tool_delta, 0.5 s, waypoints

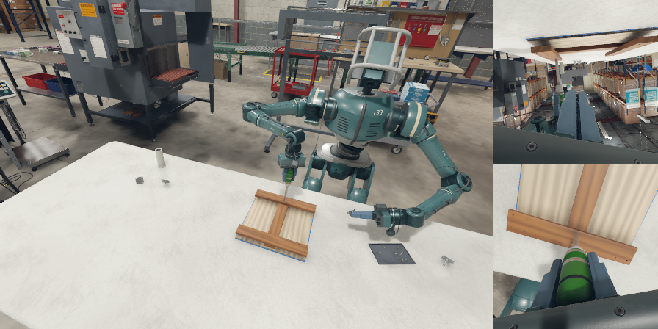R 217 659 864, 0 100 -1, -99 0 -17, 31. L 483 716 705, -92 27 29, -37 -31 -88, 2. Base. Camera 1595, 2 56 82, 100 -4 0

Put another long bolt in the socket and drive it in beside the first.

R499500504500500500469 L491497515493482462498 B500500500
